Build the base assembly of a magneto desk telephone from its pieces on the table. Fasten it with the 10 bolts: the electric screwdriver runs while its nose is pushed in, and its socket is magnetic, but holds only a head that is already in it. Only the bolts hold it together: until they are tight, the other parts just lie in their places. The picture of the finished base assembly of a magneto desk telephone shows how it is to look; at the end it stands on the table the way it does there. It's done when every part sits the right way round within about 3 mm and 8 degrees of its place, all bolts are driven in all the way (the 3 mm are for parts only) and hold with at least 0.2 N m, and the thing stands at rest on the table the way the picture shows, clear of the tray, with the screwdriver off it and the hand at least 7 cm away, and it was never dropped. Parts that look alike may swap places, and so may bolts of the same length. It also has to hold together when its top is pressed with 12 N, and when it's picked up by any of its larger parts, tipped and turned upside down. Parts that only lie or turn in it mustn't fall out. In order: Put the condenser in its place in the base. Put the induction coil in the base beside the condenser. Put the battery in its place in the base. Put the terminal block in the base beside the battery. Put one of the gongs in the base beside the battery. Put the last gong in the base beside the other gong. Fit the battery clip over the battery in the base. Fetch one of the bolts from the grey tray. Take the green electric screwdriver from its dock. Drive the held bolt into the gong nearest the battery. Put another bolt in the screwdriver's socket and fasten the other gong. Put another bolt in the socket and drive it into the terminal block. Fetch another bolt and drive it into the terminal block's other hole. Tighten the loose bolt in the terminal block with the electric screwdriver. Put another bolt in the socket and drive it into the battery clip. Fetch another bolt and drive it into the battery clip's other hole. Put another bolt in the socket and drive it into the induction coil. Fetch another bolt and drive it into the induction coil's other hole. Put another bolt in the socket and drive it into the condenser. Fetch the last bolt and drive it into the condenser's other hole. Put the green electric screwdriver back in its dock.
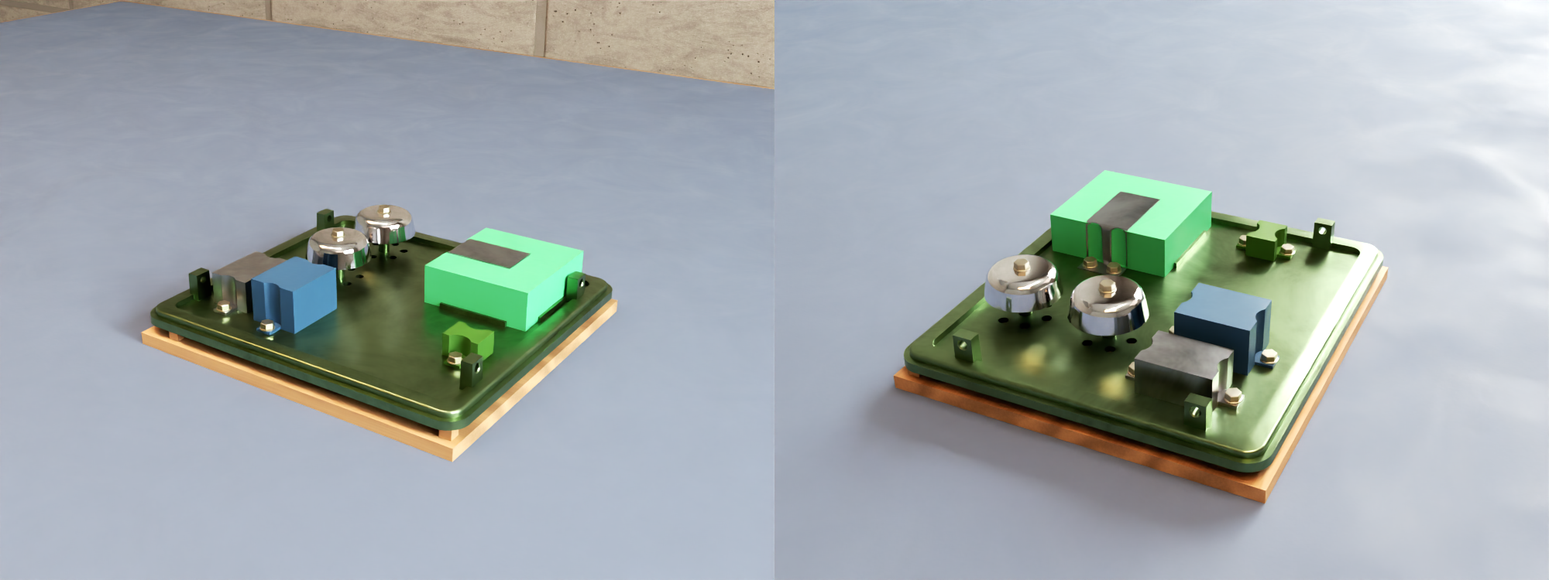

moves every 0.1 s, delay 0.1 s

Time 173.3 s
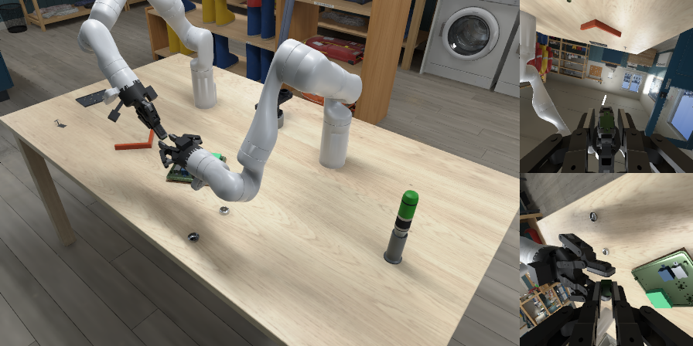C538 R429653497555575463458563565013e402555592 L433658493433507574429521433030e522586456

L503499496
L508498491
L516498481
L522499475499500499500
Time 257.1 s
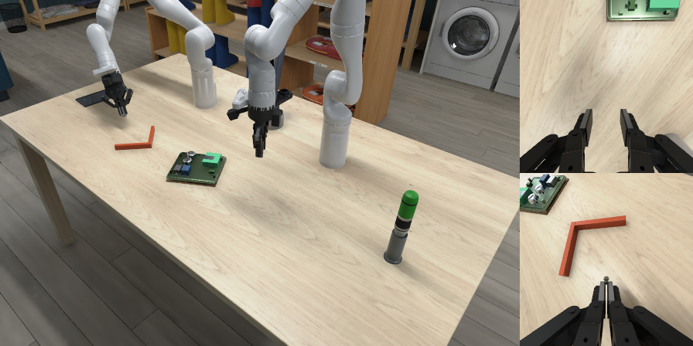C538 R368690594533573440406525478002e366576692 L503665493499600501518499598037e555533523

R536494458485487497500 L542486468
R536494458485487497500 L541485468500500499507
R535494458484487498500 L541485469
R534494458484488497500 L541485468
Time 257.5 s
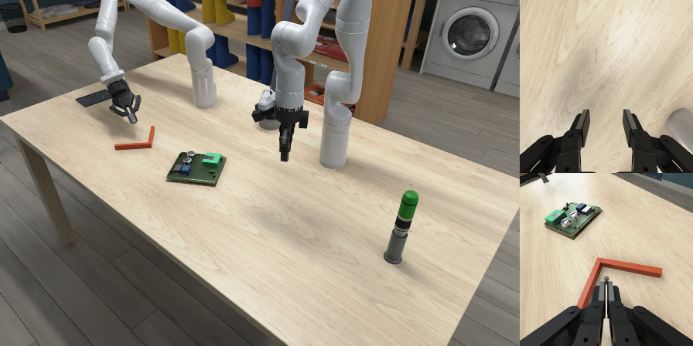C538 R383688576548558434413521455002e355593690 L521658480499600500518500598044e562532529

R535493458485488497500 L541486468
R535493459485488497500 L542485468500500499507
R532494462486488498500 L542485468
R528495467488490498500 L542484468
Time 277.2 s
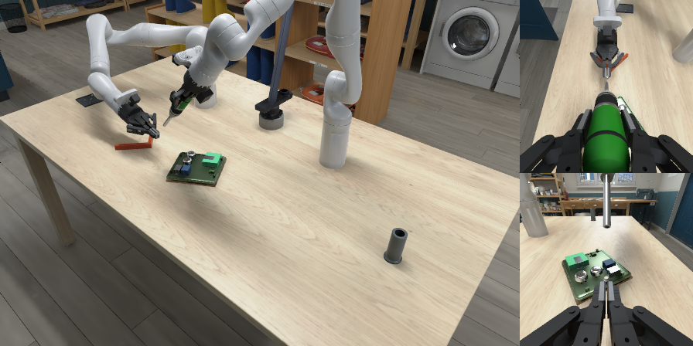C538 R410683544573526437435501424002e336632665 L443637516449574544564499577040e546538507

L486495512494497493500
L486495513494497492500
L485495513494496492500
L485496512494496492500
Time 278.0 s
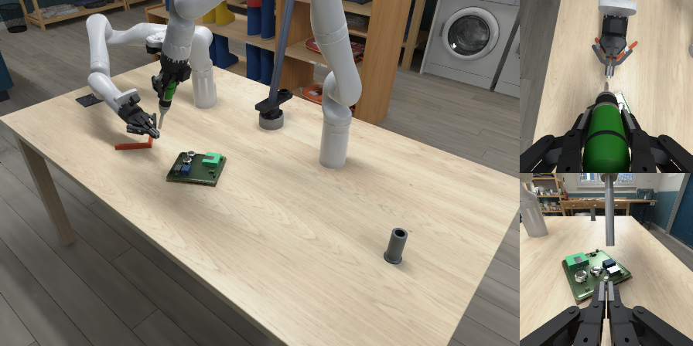C538 R410683544573526437435501424002e336632665 L429635527468592524555497583040e531539518

L480495517492496489500
L480495518492496489500
L481496517493495489500
L482497516493496490500
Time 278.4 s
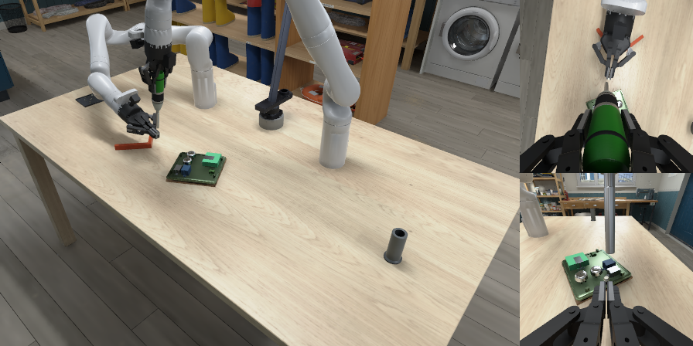C538 R410683544573526438435501424002e336632665 L421633534483598512550498587040e515545524

L483498514494497491500
L485499514495497492500
L488504511495497493500
L491511508496498495500
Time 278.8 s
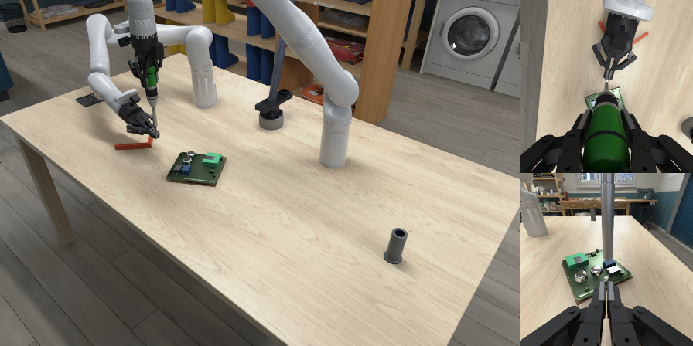C538 R410683544573526437435501424002e336632665 L415632540494600504545499589040e498555531

L495513504
L498509501500500499500
L500503499
R500499500 L501501499500500500500
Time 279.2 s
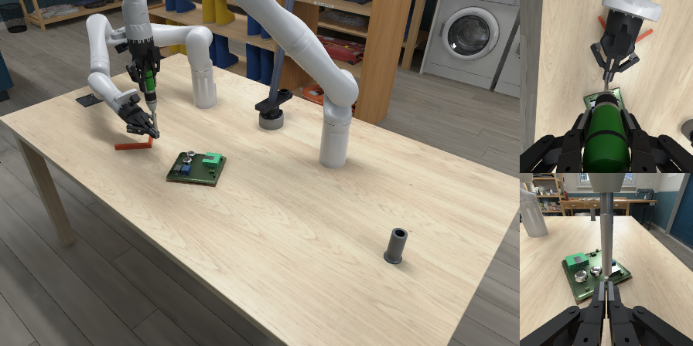C538 R410683544573526437435501424002e337632665 L412637542499600500544500590040e492561535

hold
L500498500
hold
hold
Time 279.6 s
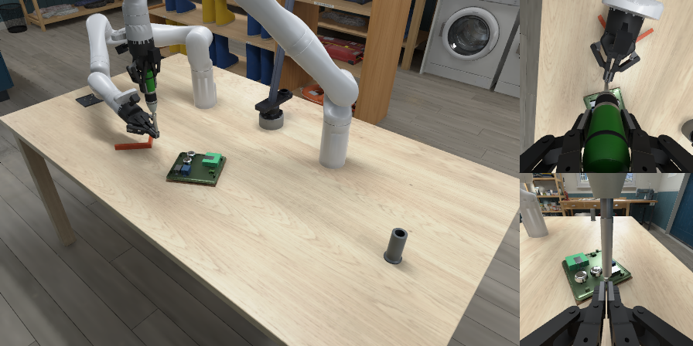C538 R410682544573526437435501424002e337632665 L413637542499600500544500590040e492560534

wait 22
L501500501
hold
L501501501
L500500500
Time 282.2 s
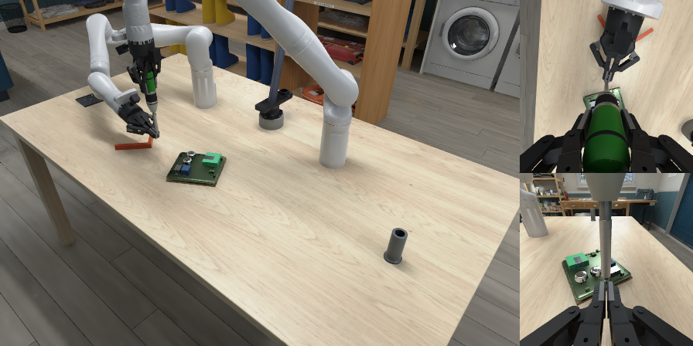C538 R410682544573526437435501424002e337632665 L413638542499600500544500590040e492560535

L500501500
hold
L500501500500497500500
L500501500500494500500
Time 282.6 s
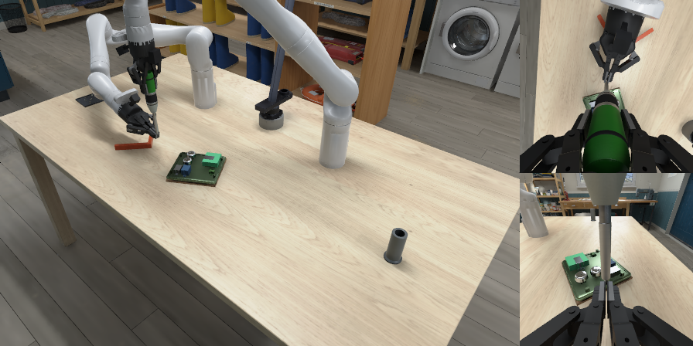C538 R410682544573526437435501424002e337632665 L413639542499600500544500590040e492560535

L500500500500501500500
L500500500500510500500
hold
L500499500500498500500
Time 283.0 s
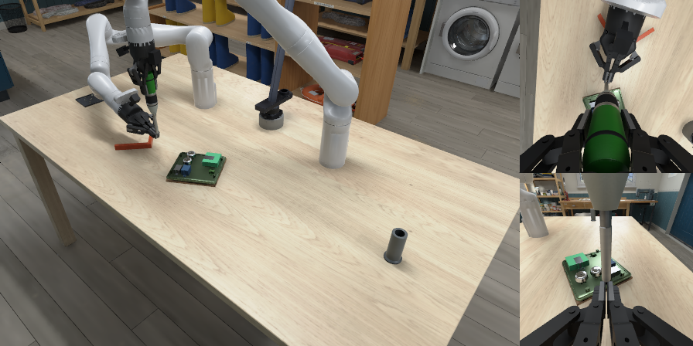C538 R410682544573526437435501424002e337632665 L413639542499600500546501589040e492560535

L500499500500495500500
hold
hold
hold
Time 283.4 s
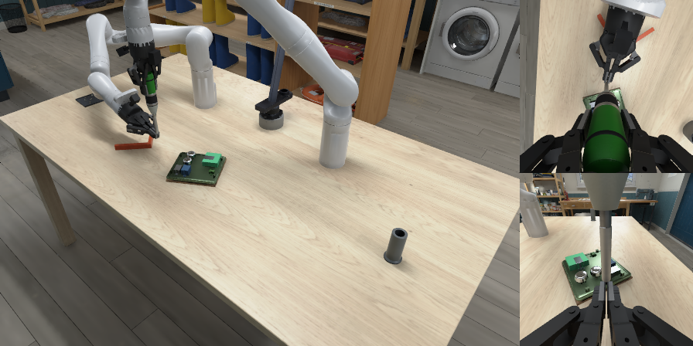C538 R410682544573526437435501424002e337632665 L413639542499600500544500590040e492560535

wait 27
R500500500500500500514
R500500500500500500503
hold
R496499503 L501495500
R490497509 L501490500
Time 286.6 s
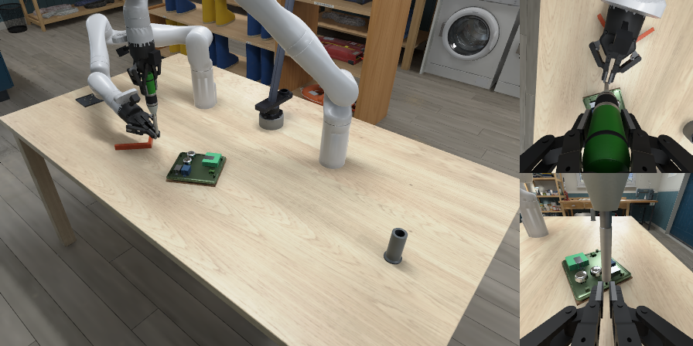C538 R410682544573526437435501424008e337632665 L413639542499600500544500590040e492560535

R480496518501500501500 L507490500
R473496527503500503500 L516497499
R468499536505500506500 L525504497
R467503542508500509500 L529505496500500499500
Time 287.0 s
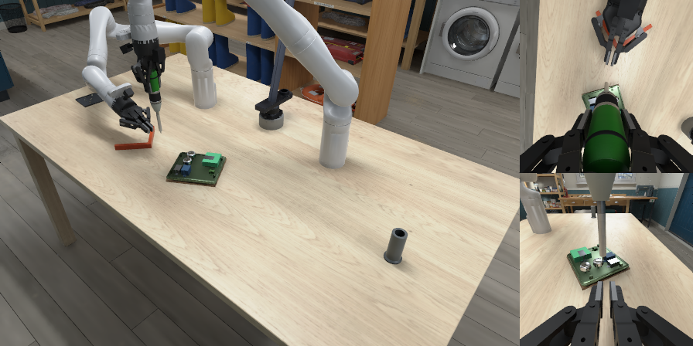C538 R401681553572530438435501424008e338627673 L417638542499600500544501590040e495557534

R467506545509499511500e517451523 L532506497
R467506545509499511500 L535509497
R466506545510499511500 L534511496
R465506546510500511500 L530512497
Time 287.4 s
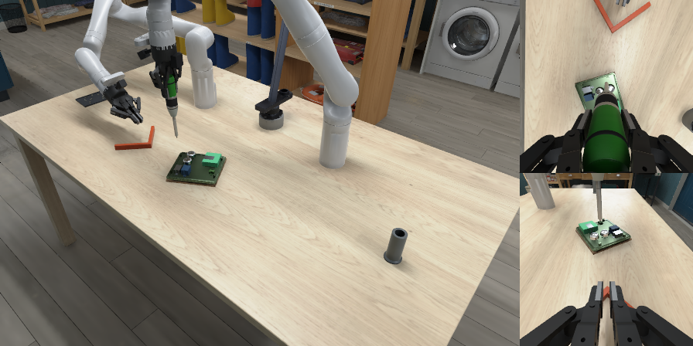C538 R387683571567548443435500424008e346609684 L431642540500600500544500590040e507548533

R465506546510499511500 L523514498
R465506546510499511500 L516517498
R465505545509499511500 L508517498
R465505546509499511500 L503516499
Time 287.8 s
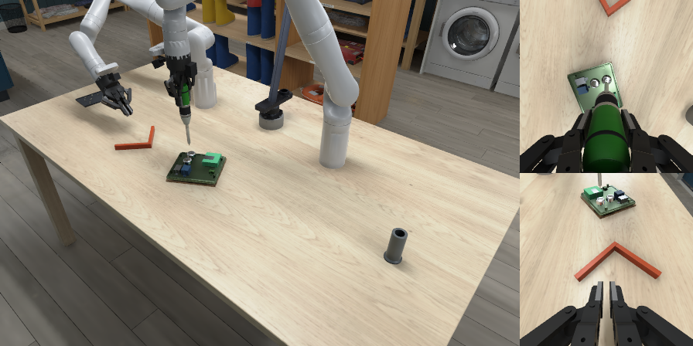C538 R373685590558565451435500424008e354594691 L440649539500600500544500590040e515544532

R465506546510499511500 L500513500
R465505545510500511500 L500511500
R465505545510500511500 L500505500
R465505546510500511500
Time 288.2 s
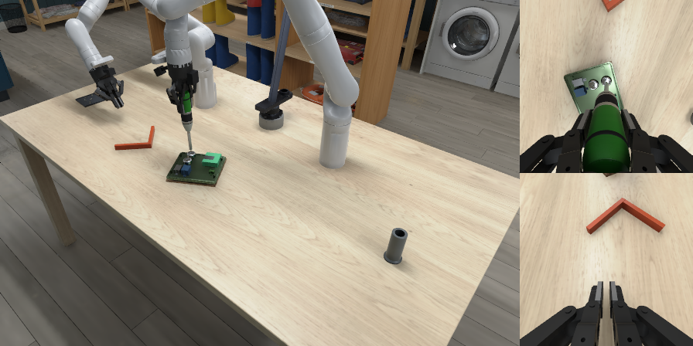C538 R358687610547579460435500424008e362584694 L440654539500600500544500590040e513545531

R466504545510499511500
R465504546510499511500
R466504545510499511500
R465504545510500511500
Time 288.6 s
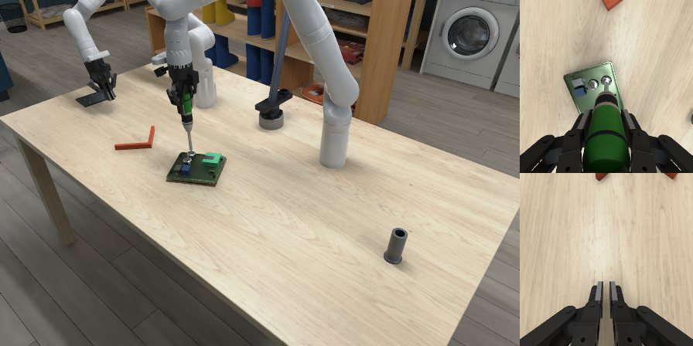C538 R346689626535589470435500424008e368577696 L440655539500600500544500590040e513545531

R465504545509500511500
R465504546509500511500
R466505545510500511500
R466505544510500511500
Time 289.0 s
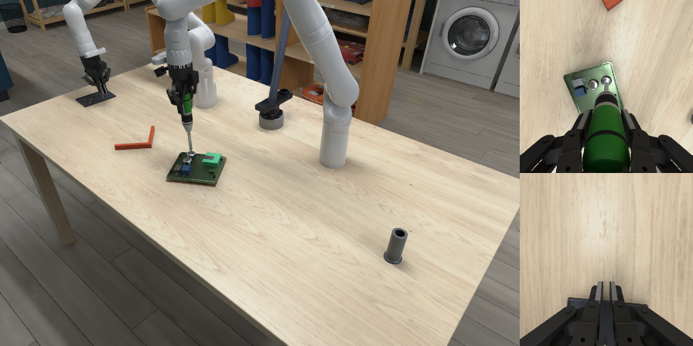C538 R331691646521596482435500424008e372573696 L440655539500600500544500590040e513545531

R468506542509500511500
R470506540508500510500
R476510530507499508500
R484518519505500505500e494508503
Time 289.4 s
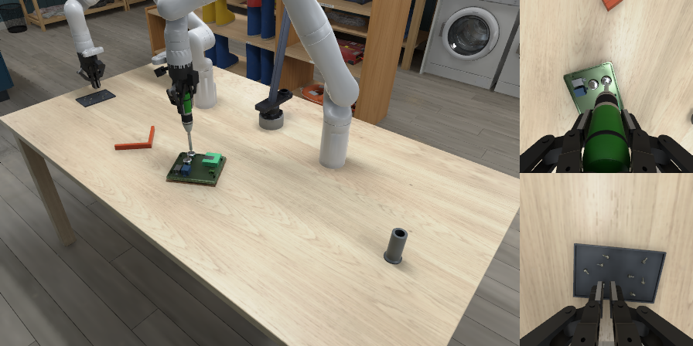C538 R316693666505600496435500424008e374572696 L440655539500600500544500590040e513545531

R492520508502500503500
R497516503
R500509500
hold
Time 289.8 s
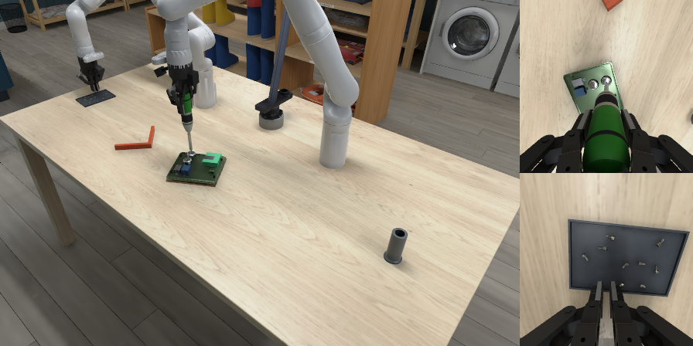C538 R313699670501600499435500424008e371575698 L440655539500600500544500590040e513545531

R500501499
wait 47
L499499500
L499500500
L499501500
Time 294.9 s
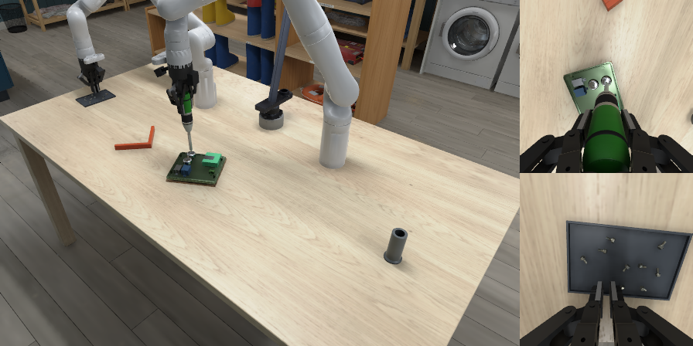C538 R313701669501600499435500424008e371576698 L440655539500600500544500590040e513545531

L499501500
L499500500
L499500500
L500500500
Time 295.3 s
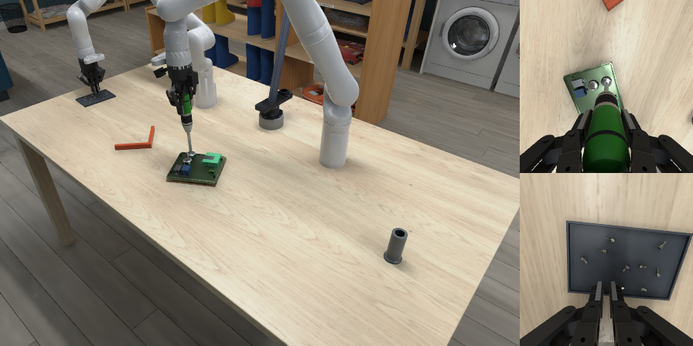C538 R313701669501600499435500424008e371576698 L440655539500600500544500590040e512545531

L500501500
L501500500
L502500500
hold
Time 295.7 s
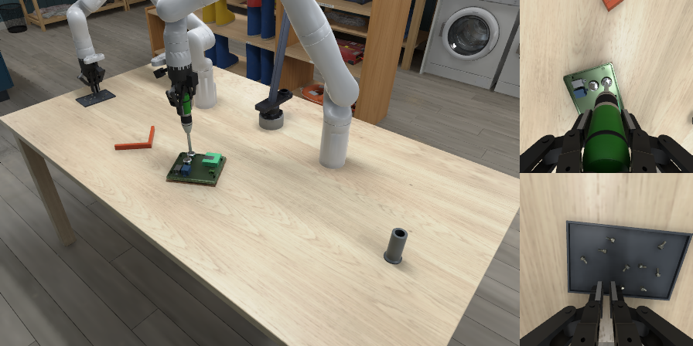C538 R313701669501600499435500424008e371576698 L440656539500600500544500590040e512545531

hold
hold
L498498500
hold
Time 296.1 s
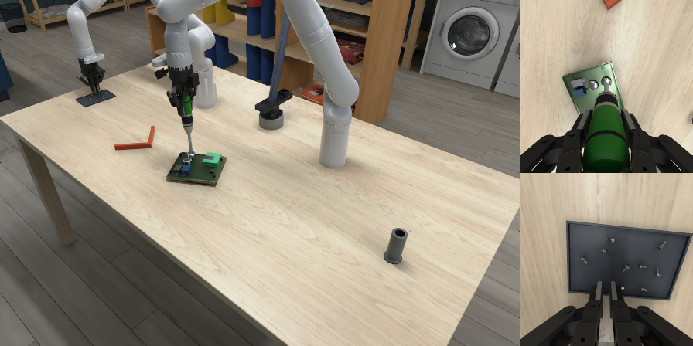C538 R313701669501600499435500424008e371576698 L440656539500600500544500590040e512545531

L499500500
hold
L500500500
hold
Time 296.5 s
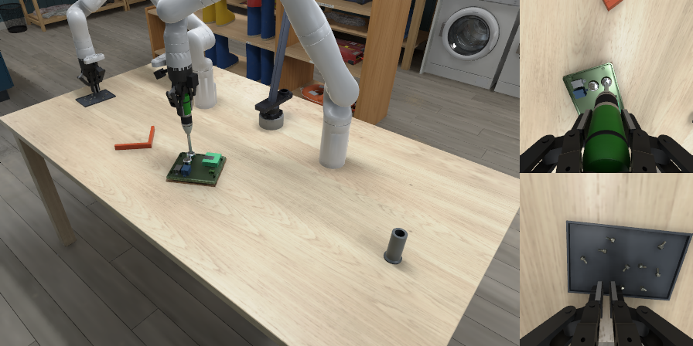C538 R313701669501600499435500424008e371576698 L440657539500600500544500590040e512546531

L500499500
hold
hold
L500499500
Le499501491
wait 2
